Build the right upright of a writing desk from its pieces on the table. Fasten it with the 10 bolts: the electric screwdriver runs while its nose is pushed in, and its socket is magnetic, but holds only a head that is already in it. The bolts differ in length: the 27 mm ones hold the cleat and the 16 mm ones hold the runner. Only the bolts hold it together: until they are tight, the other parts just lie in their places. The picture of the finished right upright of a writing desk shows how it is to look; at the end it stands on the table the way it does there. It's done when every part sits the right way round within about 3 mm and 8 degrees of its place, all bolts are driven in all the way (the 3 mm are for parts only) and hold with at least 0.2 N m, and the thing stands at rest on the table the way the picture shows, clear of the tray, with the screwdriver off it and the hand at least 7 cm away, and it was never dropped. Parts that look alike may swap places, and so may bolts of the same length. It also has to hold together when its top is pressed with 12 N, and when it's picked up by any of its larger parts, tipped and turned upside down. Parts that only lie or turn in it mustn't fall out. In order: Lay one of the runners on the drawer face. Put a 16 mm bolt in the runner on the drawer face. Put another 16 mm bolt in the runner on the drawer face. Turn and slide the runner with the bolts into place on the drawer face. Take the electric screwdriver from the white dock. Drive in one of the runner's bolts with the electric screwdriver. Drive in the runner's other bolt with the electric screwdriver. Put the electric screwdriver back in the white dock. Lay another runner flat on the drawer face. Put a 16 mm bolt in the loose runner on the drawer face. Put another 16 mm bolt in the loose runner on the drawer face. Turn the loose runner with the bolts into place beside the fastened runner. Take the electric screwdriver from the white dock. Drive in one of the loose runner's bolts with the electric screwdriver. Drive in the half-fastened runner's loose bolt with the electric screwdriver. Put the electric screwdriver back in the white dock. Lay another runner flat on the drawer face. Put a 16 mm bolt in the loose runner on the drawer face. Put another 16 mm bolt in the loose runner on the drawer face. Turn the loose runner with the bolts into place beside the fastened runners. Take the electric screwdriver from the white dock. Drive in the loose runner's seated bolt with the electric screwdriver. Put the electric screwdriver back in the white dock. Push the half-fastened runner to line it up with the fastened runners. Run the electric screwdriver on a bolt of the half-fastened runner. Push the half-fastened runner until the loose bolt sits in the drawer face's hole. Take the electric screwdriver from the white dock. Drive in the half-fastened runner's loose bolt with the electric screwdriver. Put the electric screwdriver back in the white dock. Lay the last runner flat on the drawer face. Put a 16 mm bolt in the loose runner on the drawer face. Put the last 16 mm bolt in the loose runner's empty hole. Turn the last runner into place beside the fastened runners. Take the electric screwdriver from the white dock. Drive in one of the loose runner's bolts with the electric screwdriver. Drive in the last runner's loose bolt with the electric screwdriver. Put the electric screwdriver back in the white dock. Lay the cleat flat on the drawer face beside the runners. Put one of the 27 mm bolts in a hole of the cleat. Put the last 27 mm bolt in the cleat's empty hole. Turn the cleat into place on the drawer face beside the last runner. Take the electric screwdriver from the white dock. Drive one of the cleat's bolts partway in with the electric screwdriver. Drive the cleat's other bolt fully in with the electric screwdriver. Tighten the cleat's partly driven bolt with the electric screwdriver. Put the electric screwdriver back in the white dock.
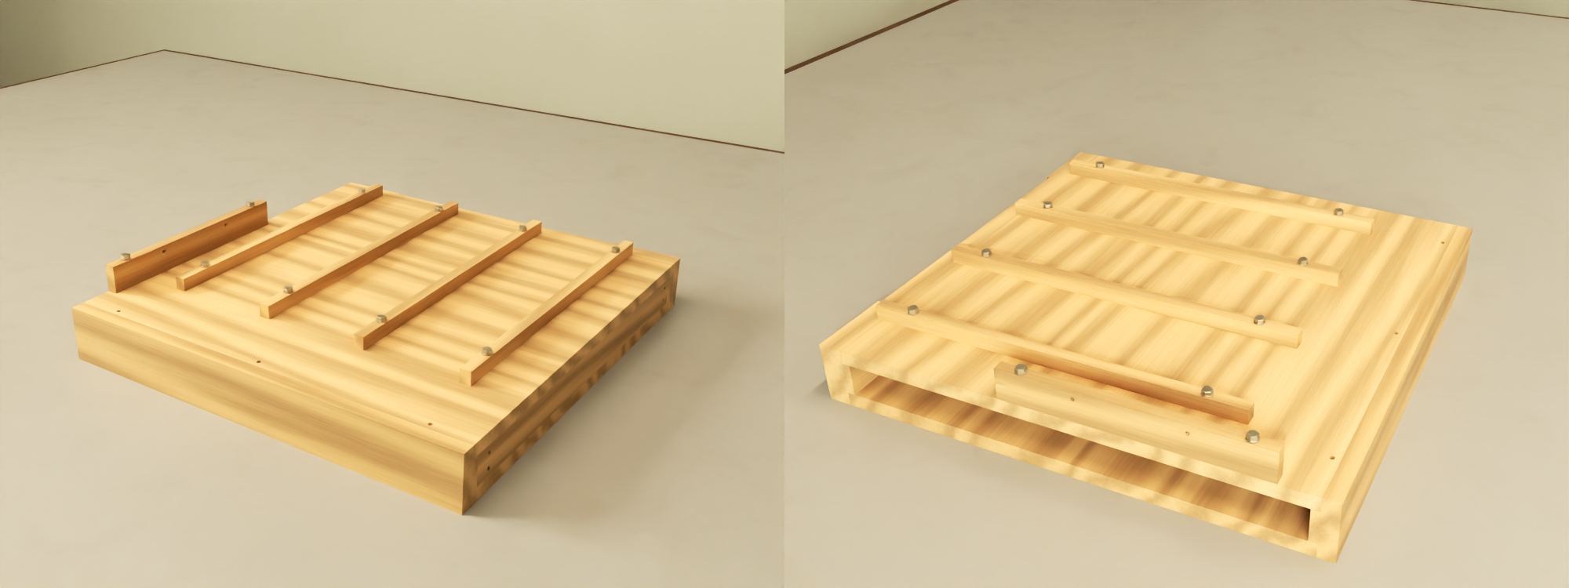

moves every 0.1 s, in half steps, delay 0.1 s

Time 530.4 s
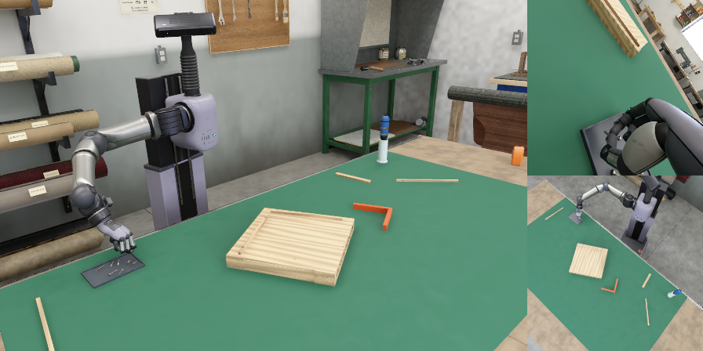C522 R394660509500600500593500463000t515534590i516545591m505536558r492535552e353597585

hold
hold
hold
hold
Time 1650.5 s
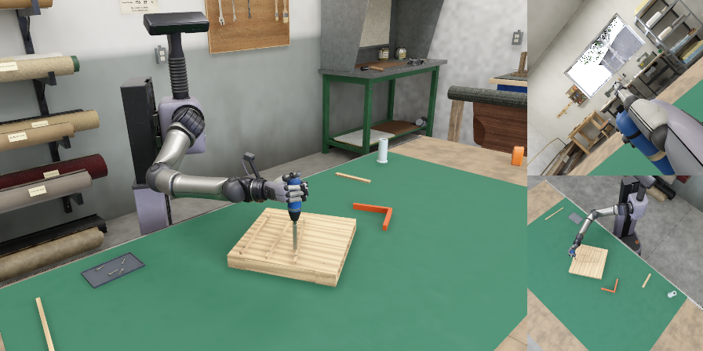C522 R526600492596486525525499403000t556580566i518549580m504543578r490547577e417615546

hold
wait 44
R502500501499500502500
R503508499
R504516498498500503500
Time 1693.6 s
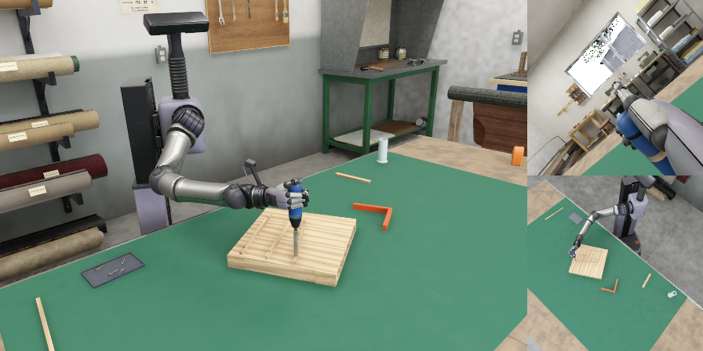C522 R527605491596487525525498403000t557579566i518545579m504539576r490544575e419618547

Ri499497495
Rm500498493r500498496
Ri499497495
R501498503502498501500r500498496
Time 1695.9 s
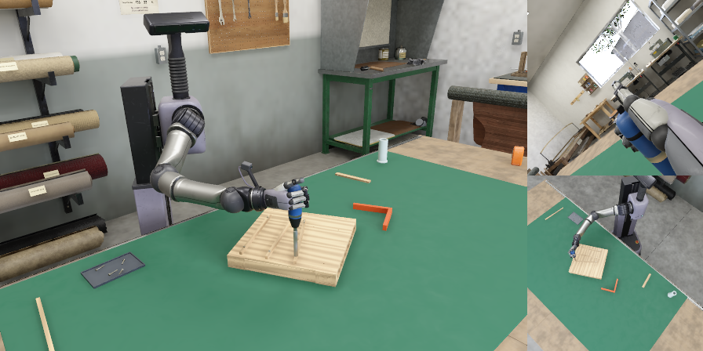C522 R526605493592487538538498408000t557579566i518543578m504537574r490542574e420616546

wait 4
R501498503502498501500
R498498503502492501500
R497498505501488503500m500499493
R499500506499486502500r500498496
R499500506499484502500
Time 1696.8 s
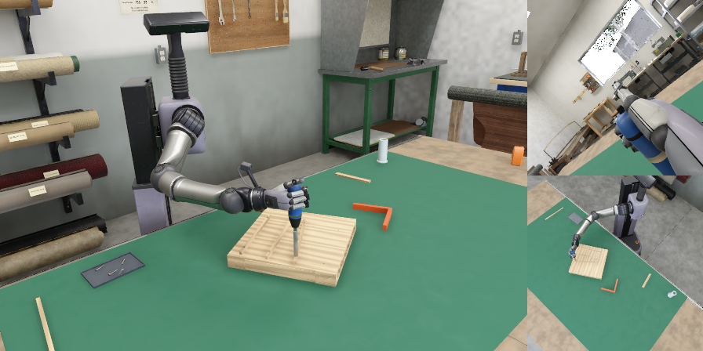C522 R526605493590487541541498409000t557579566i518543578m504536574r490542574e421616546

R497500505499484502500i500497495
R497500505501488503500
Rm500499493r500498496
hold
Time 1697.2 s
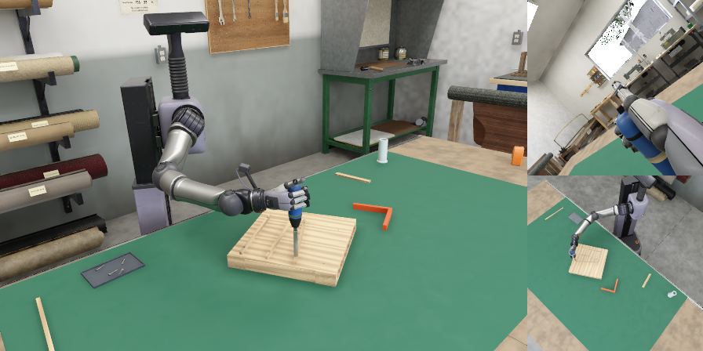C522 R525605494587487548548497412000t557579566i518542578m504536574r490541574e423614545

R499500502502498501500
hold
hold
hold
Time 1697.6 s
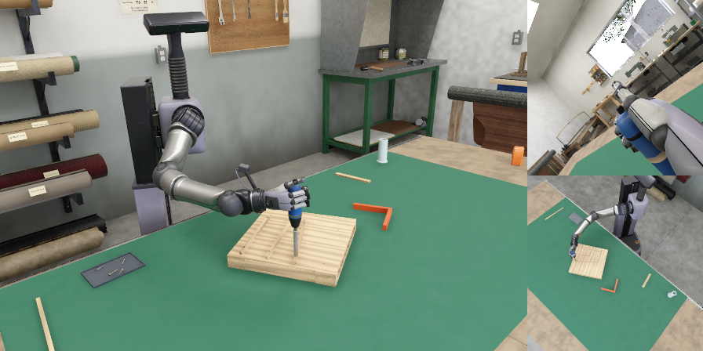C522 R525605494586487550550498413000t557579566i518542578m504536574r490541574e423614545

Rm500499493
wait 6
Rr500498496
hold
hold
hold
hold
R498498503501496503500
R498498503501492503500
R497498505502488501500
R497498505502486501500
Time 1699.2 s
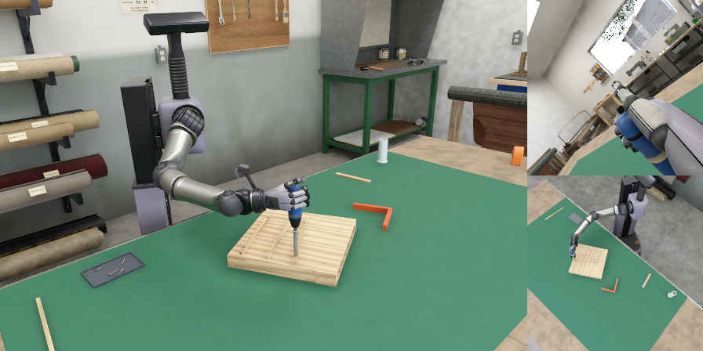C522 R525605494585487551551498414000t557579566i518542578m504536574r490541574e423613545

R497498505500484500500i500497494
R497498505499484502500
Rm500499493
R498498503501494503500r500498496
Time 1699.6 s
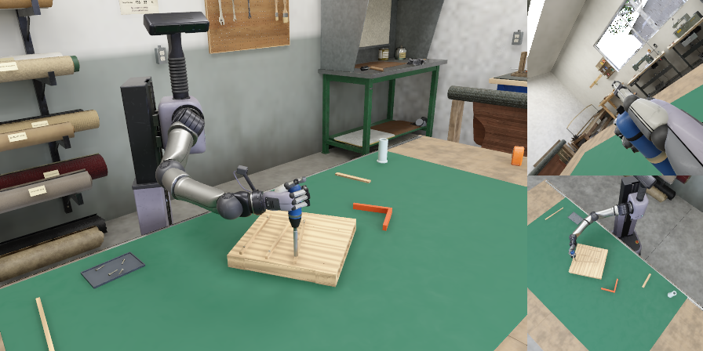C522 R524605495580487558558497419000t557579566i518542578m504536574r490541574e426612544

hold
hold
Rm500499493
hold
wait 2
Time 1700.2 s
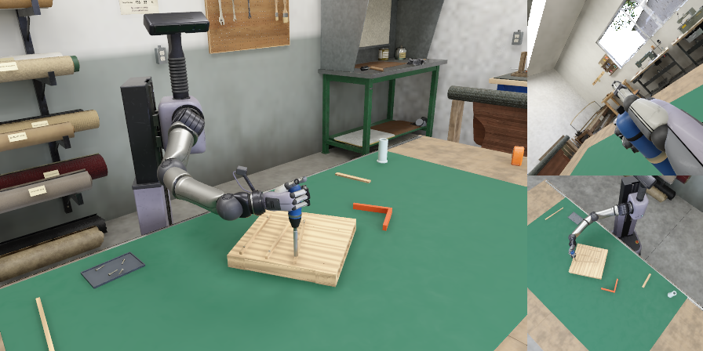C522 R524605495579487560560498420000t557579566i518542578m504536574r490541574e427611544

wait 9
R499498502501498503500
R498500503501494503500
R498500503501490503500
R497500505499488502500
R497500505499486502500
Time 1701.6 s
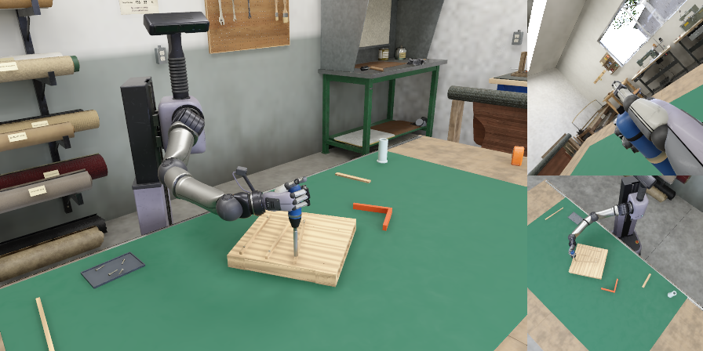C522 R524605495577487562562498422000t557579566i518542578m504536574r490541574e428611544

R497500505502484501500
R498500503501486503500
R498500503501490503500
Rr500498496
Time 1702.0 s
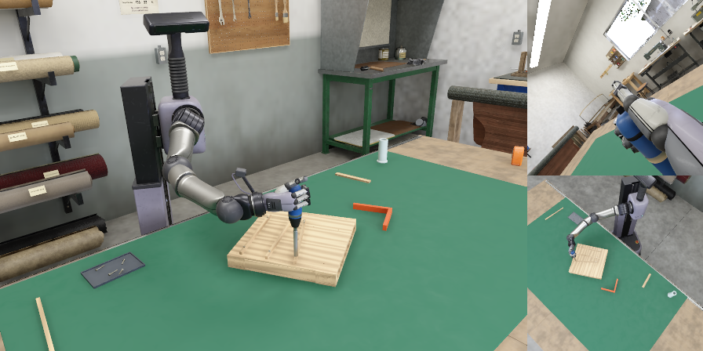C522 R524605496572487568568497427000t557579566i518542578m504535574r490541574e432608543

hold
hold
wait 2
R499500502502500501500
hold
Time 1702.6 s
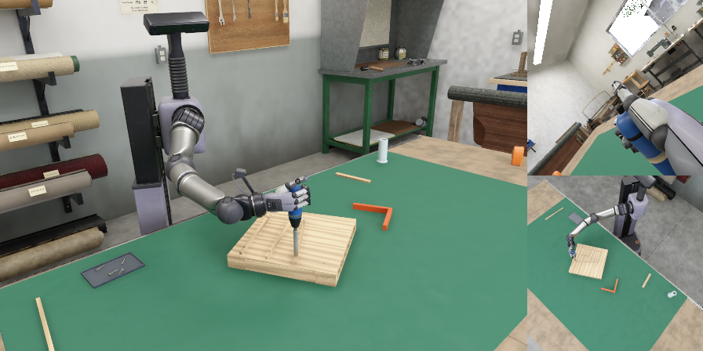C522 R523605496570488570570497429000t557579566i518542578m504535574r490541574e434608543

hold
hold
hold
hold
hold
hold
hold
hold
Rm500499493
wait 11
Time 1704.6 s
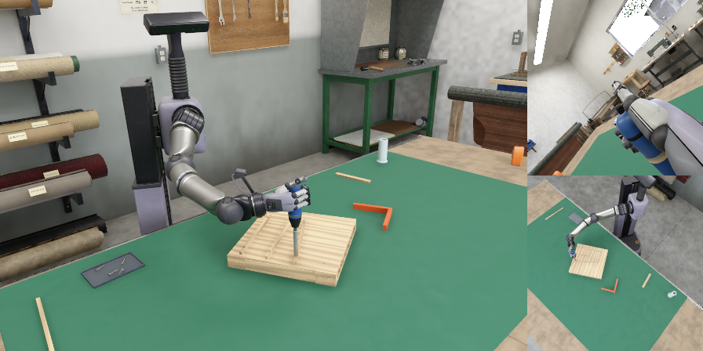C522 R523605496570487570570497429000t557579566i518542578m504535574r490540574e434608543

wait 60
R499498502
hold
hold
hold
hold
hold
hold
hold
hold
hold
hold
hold
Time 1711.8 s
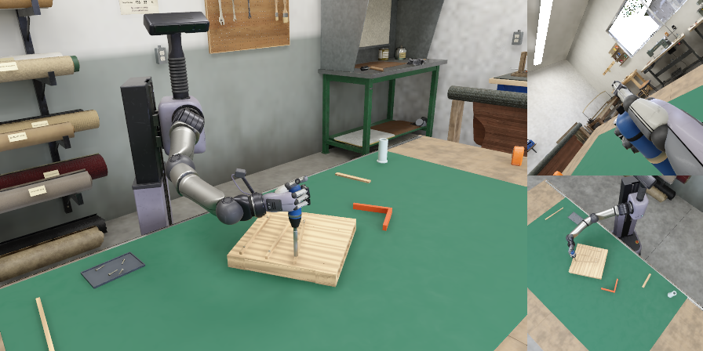C522 R523605496570487570570498429000t557579566i518541578m504535574r490540574e434608543

hold
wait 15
R502498501501502503500
R504500500501516503500
R508500498499532502500
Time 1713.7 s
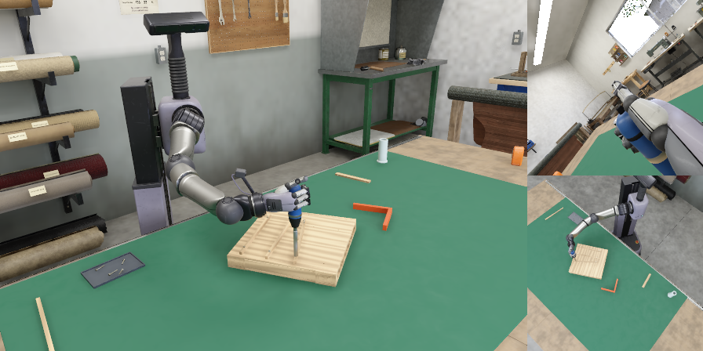C522 R523605496571487570570498429000t557579566i518541578m504535574r490540574e434608543

R508498495499544502500
R507496492500552500500m500499493r500498496
R506496490502554501500i500497494
R506496490502554501500
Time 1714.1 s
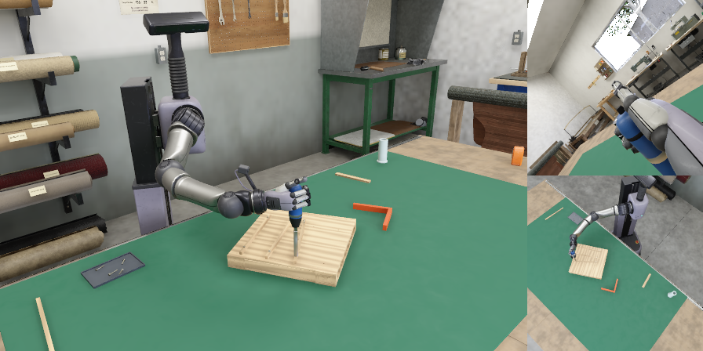C522 R526605494584487553553497415000t557579566i518541577m504535573r490540574e425612544

R503498490502554501500m500499493
R503498490500552500500
R501498494500538500500
Rm500499493
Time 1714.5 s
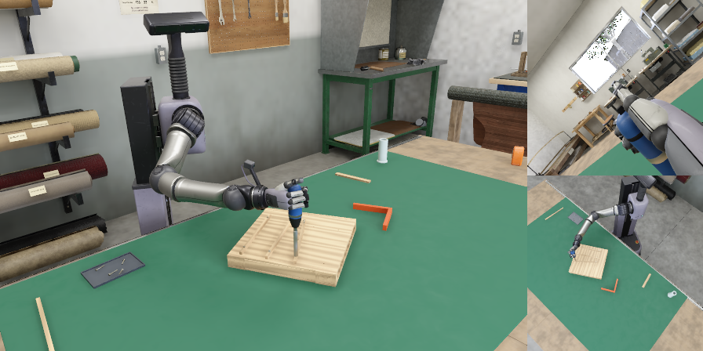C522 R527605491595487527527498404000t557579566i518541577m504534573r490540574e420617547

hold
Rr500498496
Rm500499492
hold
Ri500497494r500498495
hold
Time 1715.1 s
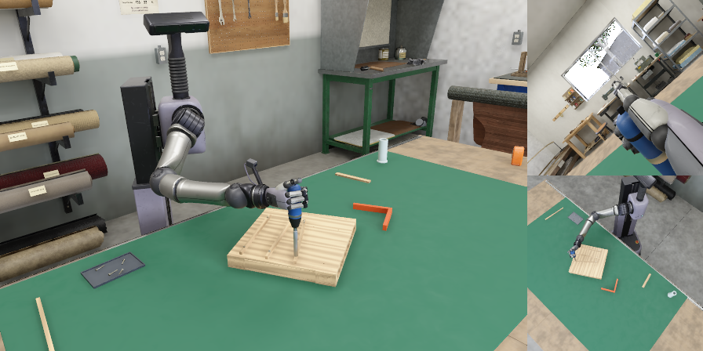C522 R527605491597487521521497402000t557579566i518540577m504534573r490539574e419619548

hold
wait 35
R501494503
R501490503
hold
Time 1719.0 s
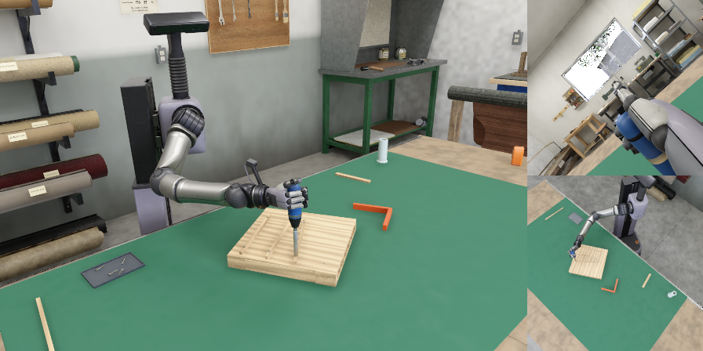C522 R527605491597487521521497402000t557579566i518540577m504534573r490539573e419619548

hold
hold
R500492504501502503500
Rr500498495
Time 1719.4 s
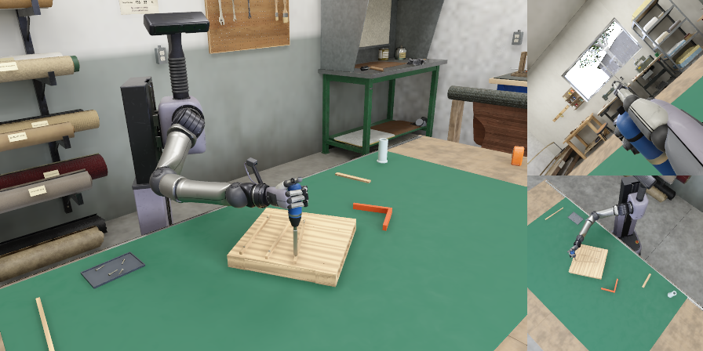C522 R527604491597486521521498402000t557579566i518540577m504533572r490538573e419619548

hold
R499498502
Rm500499492
Rm500499493
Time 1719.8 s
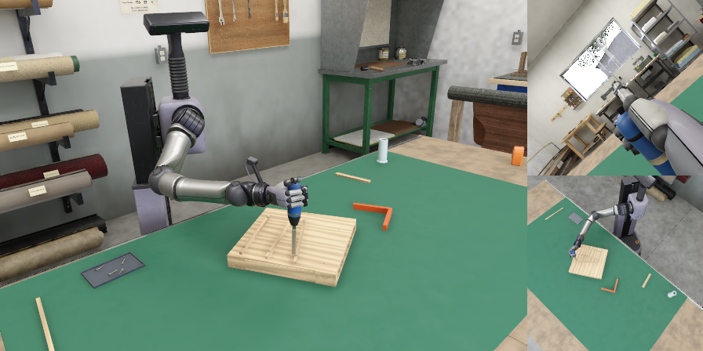C522 R527604491597487520520498402000t557579566i518540577m504533572r490538573e419618547

Ri500498495r500499496
hold
Rm500500494
Ri500498496r500499497
hold
hold
Rm500500494
hold
Ri500499496
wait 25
R500496504499498502500
R499492506500488500500
R497488510498478499500
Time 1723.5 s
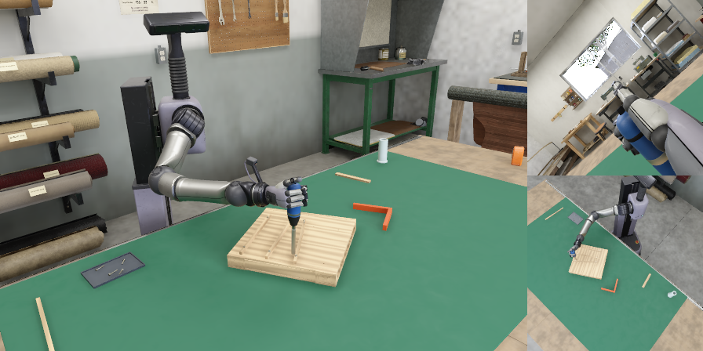C522 R527604491597487521521498402000t557579566i518540577m504533572r490538573e419618547

R494486510498470499500
R493484512498466499500
R492484514498464499500
R491482515499464497500
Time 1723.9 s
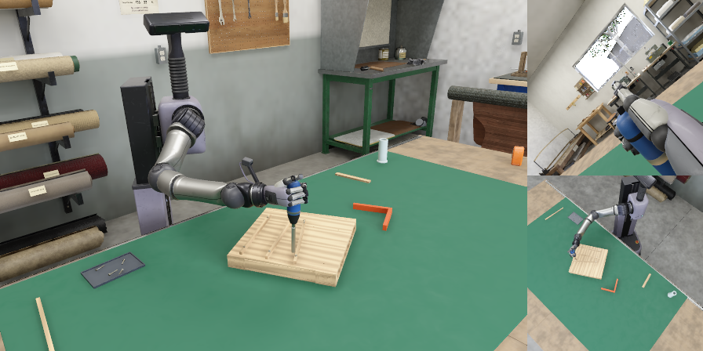C522 R526602493592486536536498407000t557579566i518540577m504533572r490538573e419615546

R491482515497466498500
R493484512497470498500
R495488509498480499500
hold
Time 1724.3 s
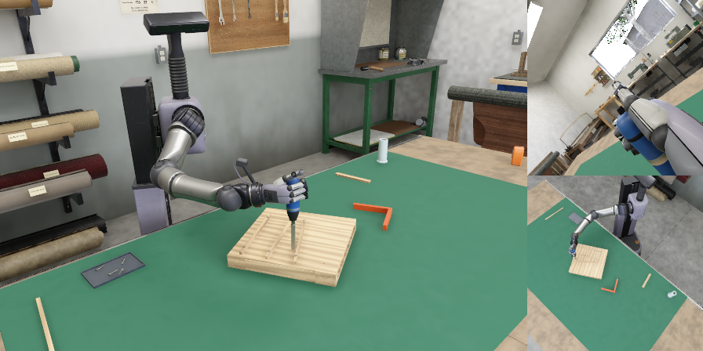C522 R524600495584485552552496414000t557579566i518540577m504533572r490538573e422612545

hold
hold
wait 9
E508501
E529505
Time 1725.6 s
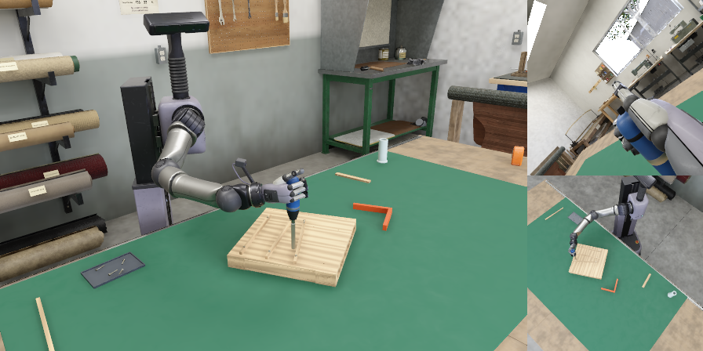C522 R524600495583485554554496416000t557579566i518540577m504533572r490538573e423611544

E560511
E593517
E621522
E639525
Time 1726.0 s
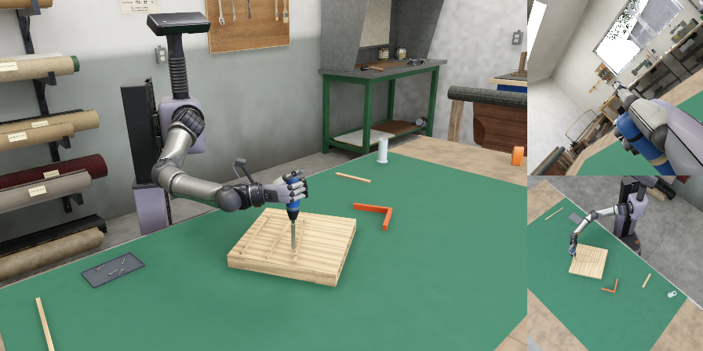C522 R524600495583485554554496416000t557579566i518540577m504533572r490538573e423611544

E645526
E638524
E619521
E589516
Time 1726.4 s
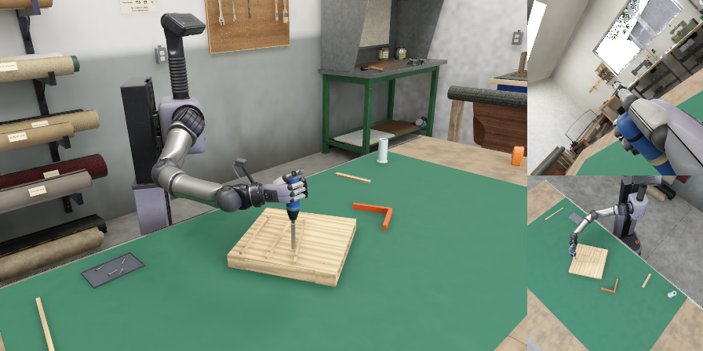C522 R524600495583485554554496416000t557579566i518540577m504533572r490538573e423611544

E554510
hold
hold
hold
